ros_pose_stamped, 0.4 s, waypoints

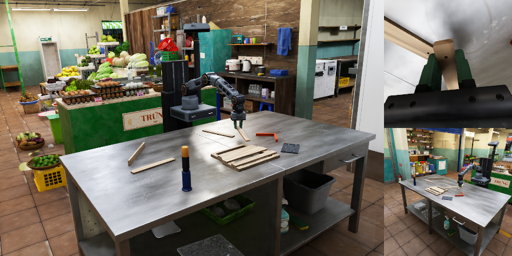R 676 -5 828, 0 -1 -100, 48 88 -1, 25. Base. Camera 2202 -1342 1415, -81 51 -28, 54 84 -4
pose: {position: {x: 0.6760, y: -0.0054, z: 0.8284}, orientation: {x: 0.248, y: 0.969, z: -0.003, w: 0.000}}
gripper: {position: 0.0251}
base: {forward: 0.0000, left: 0.0000, turn_left: 0.000}

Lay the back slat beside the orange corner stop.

pose: {position: {x: 0.6836, y: 0.0194, z: 0.7922}, orientation: {x: 0.078, y: 0.997, z: -0.003, w: -0.002}}
gripper: {position: 0.0003}
